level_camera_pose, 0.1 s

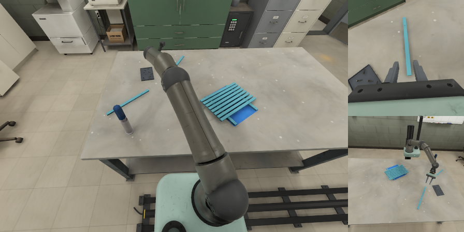R -56 562 832, 31 71 63, 90 1 -44, 34. Base. Camera 670, 0 82 57, 100 0 0
R486640458531571563590501456034 B500500500

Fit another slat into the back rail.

R487648459
